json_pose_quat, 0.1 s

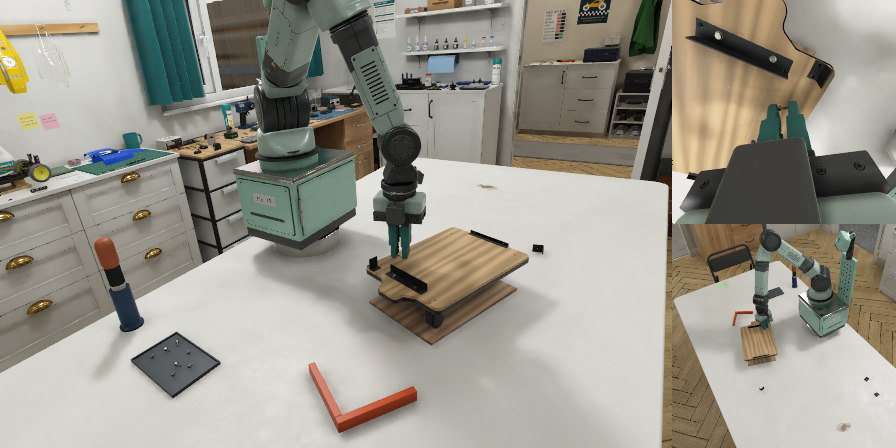R 358 -107 112, 0 0 -100, -96 -26 0, 11. Camera 717 -763 517, -57 71 -41, 80 59 -8
{"arm": {"position": [0.358, -0.107, 0.112], "rotation": [0.000, -0.795, 0.607, -0.003], "gripper": 0.011}}

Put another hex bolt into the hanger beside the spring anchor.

{"arm": {"position": [0.359, -0.094, 0.115], "rotation": [0.000, -0.843, 0.538, -0.003], "gripper": 0.009}}
